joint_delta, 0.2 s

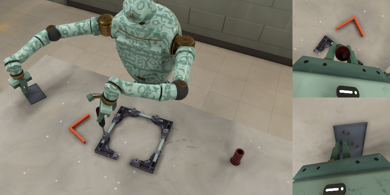R joints 99 61 -91 56 -120 100 72, 579 -553 29, -1 0 -100, -96 29 0, 9. L joints 104 21 -74 81 114 -95 28, 635 22 176, 22 -37 -90, -86 -50 0, 32. Torso joints 181. Base. Camera 1201 548 1134, -60 -30 -74, -44 90 0

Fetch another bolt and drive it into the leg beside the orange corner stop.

R500500500500500500500501 L501500500500502499501490
